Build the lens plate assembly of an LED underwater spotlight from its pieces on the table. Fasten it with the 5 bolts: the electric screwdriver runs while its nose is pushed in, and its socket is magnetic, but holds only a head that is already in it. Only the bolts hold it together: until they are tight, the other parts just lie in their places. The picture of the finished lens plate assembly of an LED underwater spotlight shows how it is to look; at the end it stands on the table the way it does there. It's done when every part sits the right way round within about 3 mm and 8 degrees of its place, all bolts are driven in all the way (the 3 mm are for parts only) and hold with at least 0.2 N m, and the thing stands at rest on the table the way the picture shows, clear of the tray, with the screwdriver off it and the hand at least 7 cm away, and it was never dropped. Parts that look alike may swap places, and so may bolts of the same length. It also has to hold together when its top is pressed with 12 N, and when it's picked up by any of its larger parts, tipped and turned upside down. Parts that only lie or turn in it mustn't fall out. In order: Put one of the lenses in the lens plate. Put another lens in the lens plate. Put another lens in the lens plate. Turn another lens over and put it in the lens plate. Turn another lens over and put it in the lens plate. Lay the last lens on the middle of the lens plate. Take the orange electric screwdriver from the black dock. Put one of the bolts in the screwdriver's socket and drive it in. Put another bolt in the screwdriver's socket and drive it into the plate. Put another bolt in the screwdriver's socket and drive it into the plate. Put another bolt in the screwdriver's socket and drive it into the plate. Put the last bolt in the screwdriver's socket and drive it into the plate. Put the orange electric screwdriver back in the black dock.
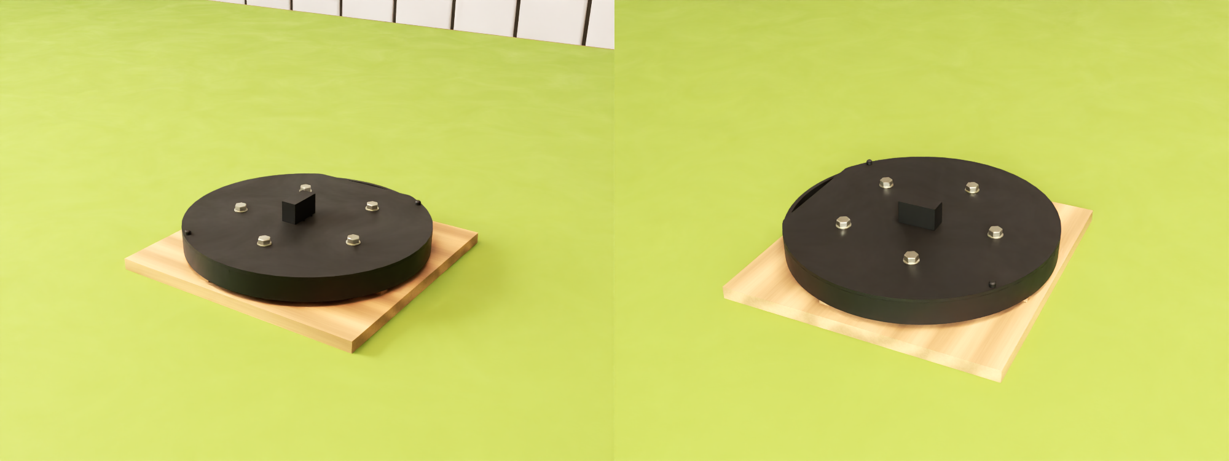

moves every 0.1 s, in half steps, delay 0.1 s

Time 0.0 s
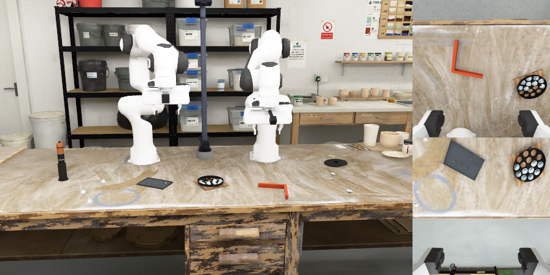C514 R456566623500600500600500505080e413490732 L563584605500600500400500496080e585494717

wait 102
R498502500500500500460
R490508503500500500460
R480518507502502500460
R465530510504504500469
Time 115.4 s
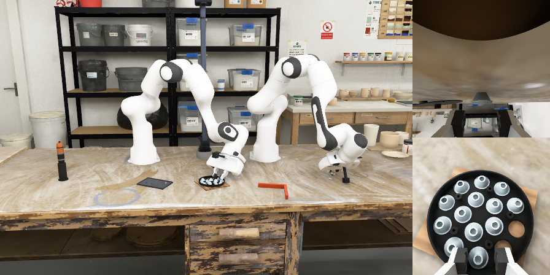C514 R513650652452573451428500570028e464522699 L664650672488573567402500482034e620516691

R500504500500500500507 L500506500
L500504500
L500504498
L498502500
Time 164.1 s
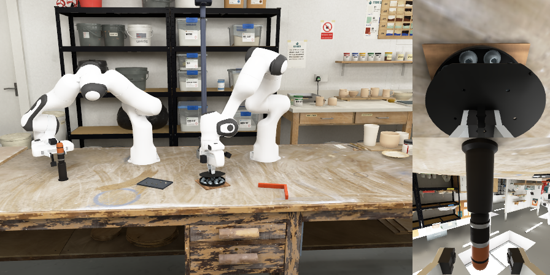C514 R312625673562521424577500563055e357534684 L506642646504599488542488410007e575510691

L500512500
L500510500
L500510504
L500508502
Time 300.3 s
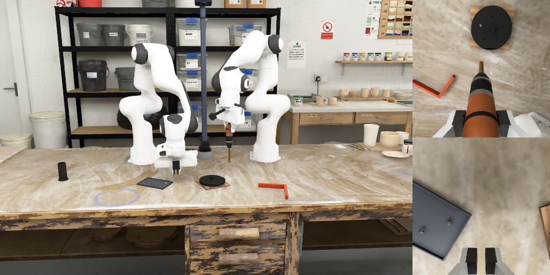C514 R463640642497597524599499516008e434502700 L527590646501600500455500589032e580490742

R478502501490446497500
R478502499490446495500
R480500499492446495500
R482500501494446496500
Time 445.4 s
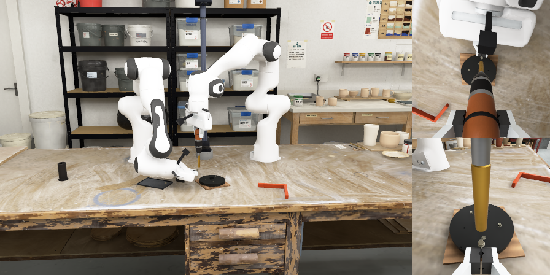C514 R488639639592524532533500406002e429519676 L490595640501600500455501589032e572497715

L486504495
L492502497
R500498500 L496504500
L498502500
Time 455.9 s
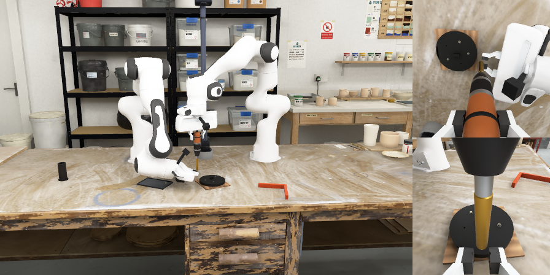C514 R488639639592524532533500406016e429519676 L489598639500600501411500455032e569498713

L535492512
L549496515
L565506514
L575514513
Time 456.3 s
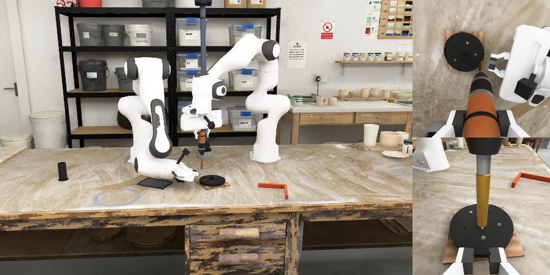C514 R488639639592524532533500406016e429519676 L496597641500600500411500455032e572496719

L579516513
L569516510
L552518507
L532524504
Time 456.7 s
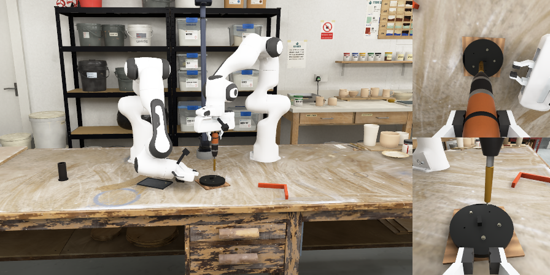C514 R488639639592524532533500406016e429519676 L511600644499600500411500455032e576493726

L518528499
L508528499
L502522500
L500514502
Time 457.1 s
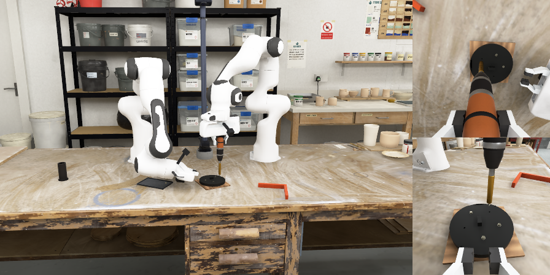C514 R488639639592524532533500406016e429519676 L516606644500600501411500455032e576493725

L498508502
L498504500
L500504500
hold
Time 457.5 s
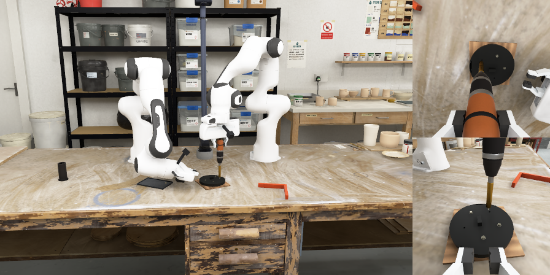C514 R488639639592524532533500406016e429519676 L516609644500600501411500455032e576493723

L500502500
hold
hold
hold
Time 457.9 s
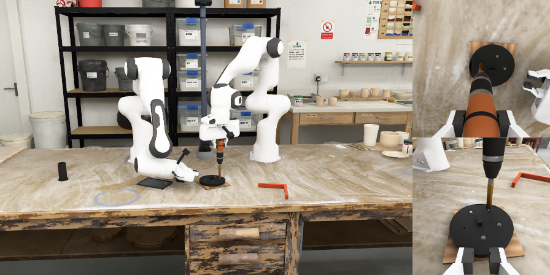C514 R488639639592524532533500406016e429519676 L516609644500600501411500455032e576494723

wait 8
L500498498
L502500496
L502502496
hold
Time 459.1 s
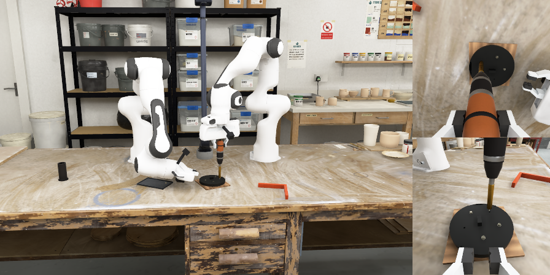C514 R488639639592524532533500406016e429519676 L516609643500600501411500455032e576494722

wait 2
L498500500
hold
L498500500
hold
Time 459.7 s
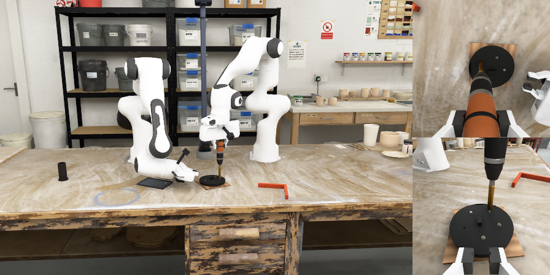C514 R488639639592524532533500406016e429519676 L516610643500600501411500455032e575494722

L500500500
hold
L502502498
hold
hold
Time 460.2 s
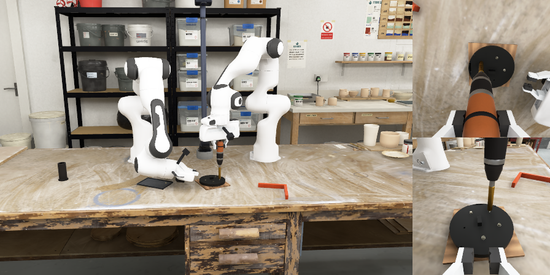C514 R488639639592524532533500406016e429519676 L516610643500600501411500455032e575494721

hold
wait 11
R500500500500500500494
R506502504500500504500 L500500500
R511502509497500508500 L500504500
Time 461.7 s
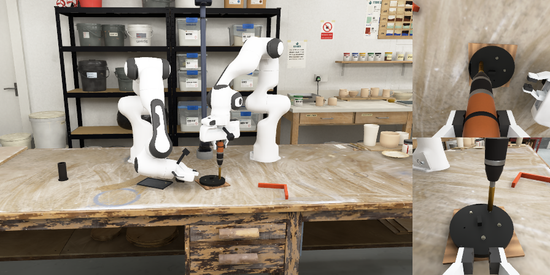C514 R488639639592525532533500406016e429519676 L516611643500600501411500455032e575494721

R521504517495500512500 L500506500
R529510522493500516500 L500506502
R533510524493500520500 L500508502
R533510524493500522500 L500510502
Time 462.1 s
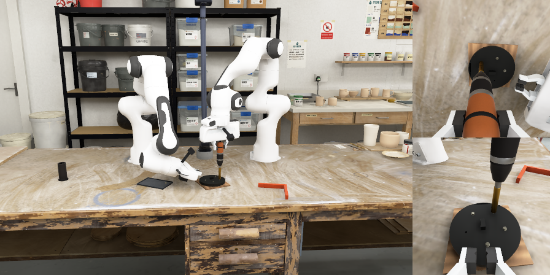C514 R493640642589534531533500406010e432516679 L516611643500600501411500455032e575494721

R529510522493500518500 L502510502
R527512520495500514500 L502510502
R521514513497500510500 L500510502
R517514509 L500510502
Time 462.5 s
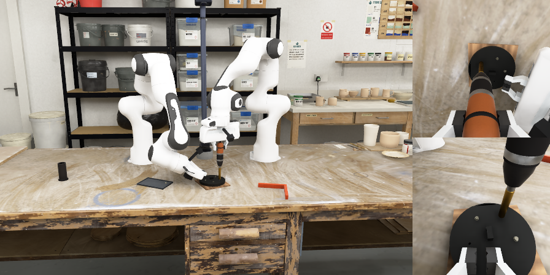C514 R499642647584545529533500406010e436514684 L516612643500600501411500455032e575494721

R512516505 L500512502
R510512505
R508510503
R502508502
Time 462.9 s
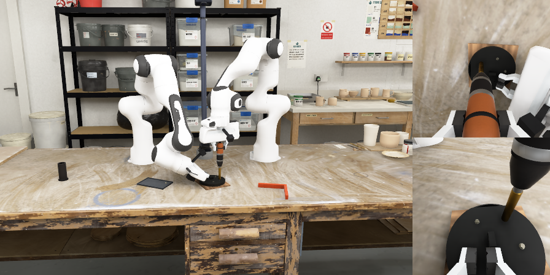C514 R501645648584546529533500406010e438515683 L516612643500600501411501455032e575494720

R500506500
R500504500
R500504500
R500506500
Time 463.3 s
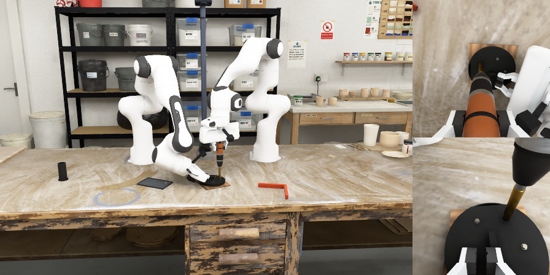C514 R501646648584546529533500406010e439516682 L516612643500600501411500455032e575494720

hold
R500504500
R500504500
hold
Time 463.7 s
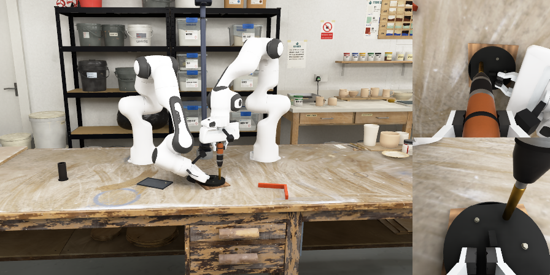C514 R501647648584546529533500406010e439517682 L516612643500600501411500455032e575494720

hold
hold
hold
hold
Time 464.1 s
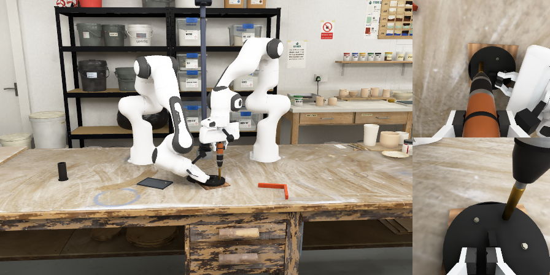C514 R501647648584546529533500406010e439517682 L516612643500600501411500455032e575494720

hold
hold
hold
hold
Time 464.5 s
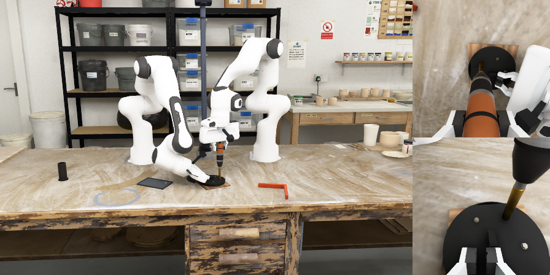C514 R501647648584546529533500406010e439517682 L516612643500600501411500455032e575494720

hold
hold
hold
hold
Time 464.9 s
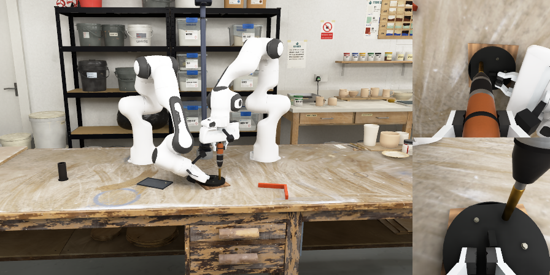C514 R501647648584546529533500406010e439517682 L516612643500600501411500455032e575494720

hold
hold
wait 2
L502508500
hold
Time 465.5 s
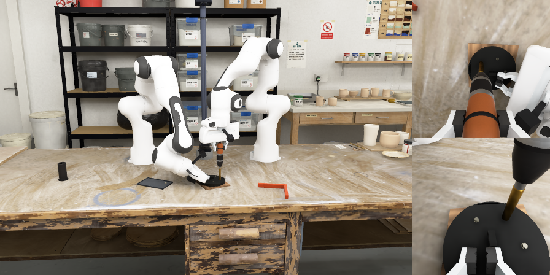C514 R501647648584546529533500406010e439517682 L516612643500600501411500455032e575494720

hold
hold
L500506502
L500502500
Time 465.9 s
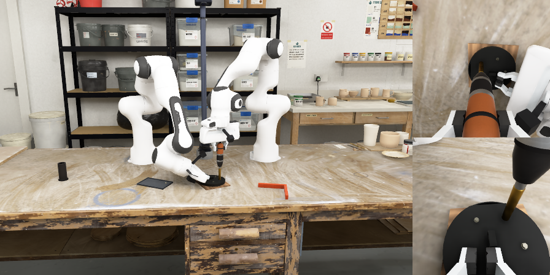C514 R501647648584546529533500406010e439517682 L516613643500600501411500455032e575494720

L502498500
L502494500
L502490500
L500482500
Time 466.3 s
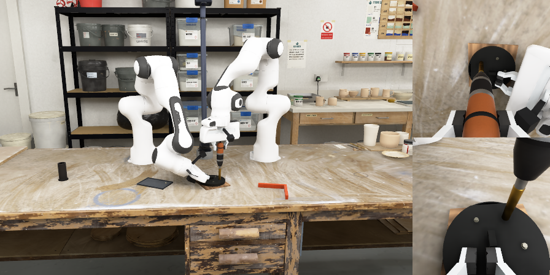C514 R501647648584546529533500406010e439517682 L516612643499600501411500455032e575494720

L498472500
L498468500
L498478500
hold
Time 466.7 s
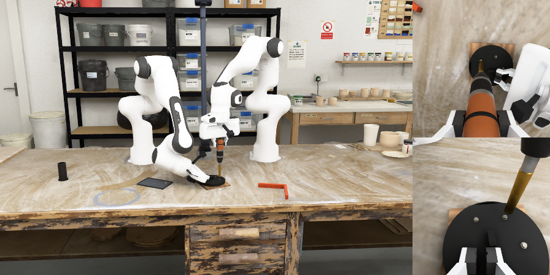C514 R501647648584546529533500406010e439517682 L516607643500600501411500455032e576493723

hold
hold
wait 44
R496496500 L500492500
R492486499 L502482500
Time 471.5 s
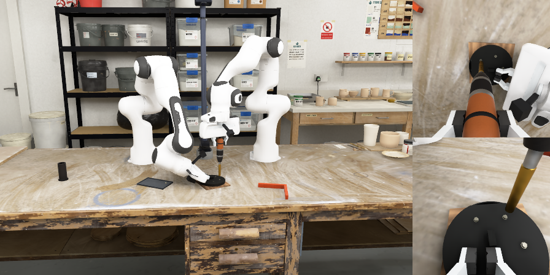C514 R501647648584546529533500406010e439517682 L516607643500600501411500455032e576493724

R484466495500500502500 L502466500
R478452493498500504500 L504456500
R482462493 L502464500
Re472490498 L502484500
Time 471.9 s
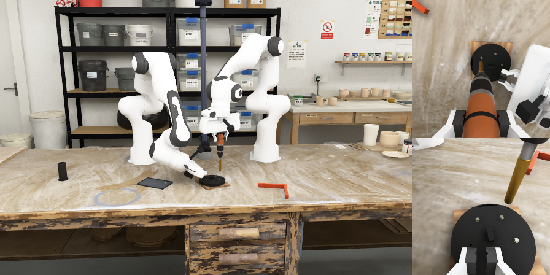C514 R498640647583548528533499406010e436512685 L516600643500600500411500455032e577492727

Re463502480
Re459504477
Re461504481
Re461506479
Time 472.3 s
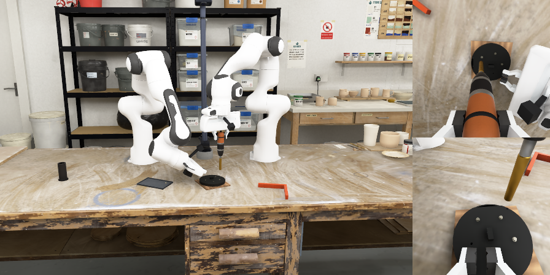C514 R498639647583548529533499406010e430511684 L517599643500600501411500455032e578492729

Re459506481
R494498500500498504505e467502490 L506490502
R480492499495492516500 L522472507
R468492498488486527500 L535456510
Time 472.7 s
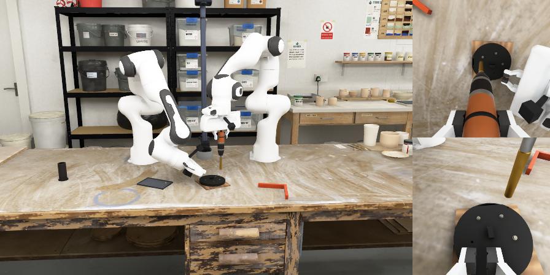C514 R497639647581550529534500406014e422512680 L517598644500600501411500455032e578492729

R462496498484476535497 L543460511
R460504501481468539500 L541472511
R462504500480462537500 L532482508
R464504500478458531500 L518486503
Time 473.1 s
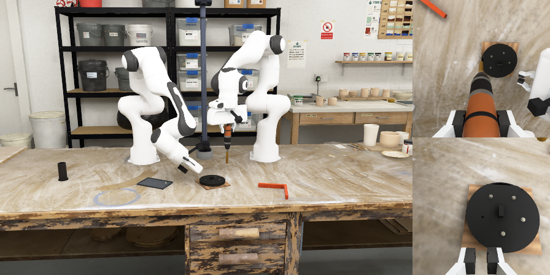C514 R489639646561571535551500414012e424507687 L526591646500600500411500455032e581490738

R466504500478454527500 L508494501
R468502502480450523500
R470500502481448519500e503492512
R470500500481448515500
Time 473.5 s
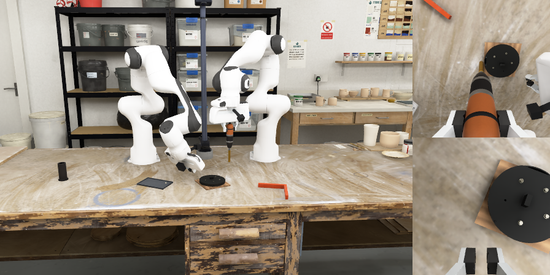C514 R482639646534585540576499436012e427505691 L527590646500600501411500455032e582490740

R474502500481448511500 L500498500
R478502501481448509500
R478502501482446507500
R478502501484446505500
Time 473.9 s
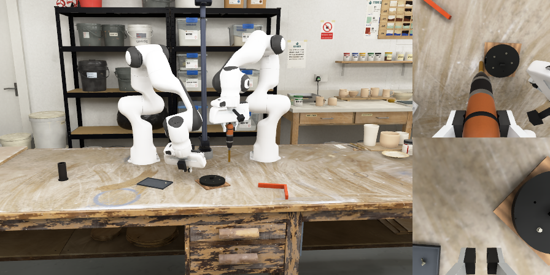C514 R477640647513592536595499469012e427504693 L527590646500600501411500455032e582490740

R478502501486446503500
R478502499486448501500
R478502499486446501500
R480502499488446499500
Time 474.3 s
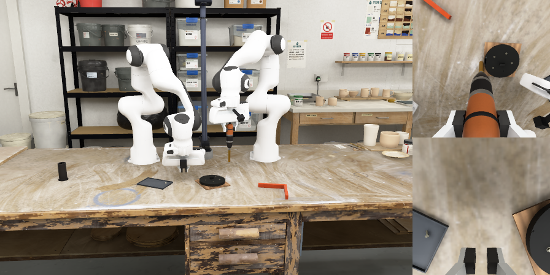C514 R472640647499596528600499508012e428502695 L527590646500600501411500455032e582490740

R482502499488446497500
R484502497490446497500
R484502497492446497500
R484500497492446495500
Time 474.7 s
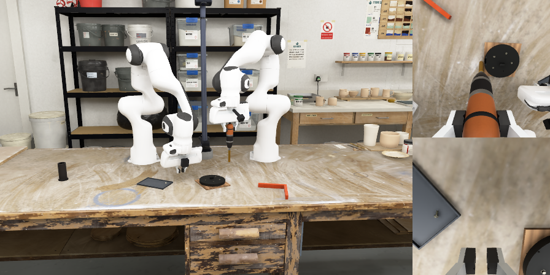C514 R468640646491598518588500547012e427501697 L527590646500600501411500455032e582490740

R484500499492446493500
R486500499494446494500
R484500499494446496500
R484500499494446496500
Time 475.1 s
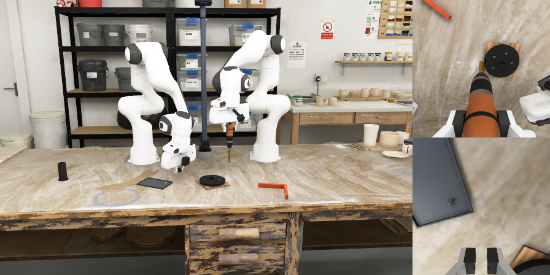C514 R465640646489599510563499578012e426500699 L527590646500600501411500455032e582490740

R486502499496446494500
R488502499498446494500
R486500499498446494500
R488500499498444496500
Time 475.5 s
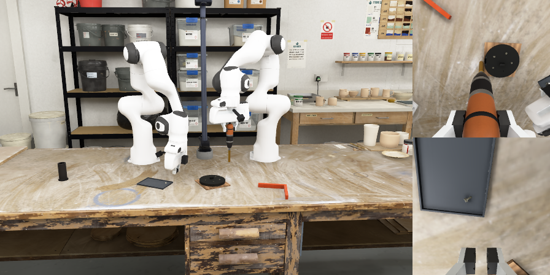C514 R462641646490600503527500596012e424499699 L527590646500600501411500455032e582490740

R486500499500446496500
R488500499500446496500
R488500499500446494500
R488502501500444496500
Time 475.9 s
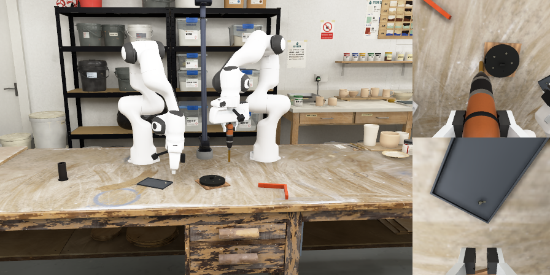C514 R459641646493600499486500599012e421499700 L527590646500600501411500455032e582490740

R486500499500446496500
R488500499502446496500
R486502497502446498500
R488504499502444498500
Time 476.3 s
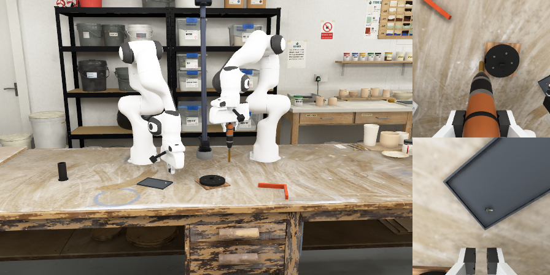C514 R457641645497600498448500585012e419498699 L527590646500600501411500455032e582490740

R488502501502444498500
R488502501502446498500
R488500499502446498500
R488500499502446498500
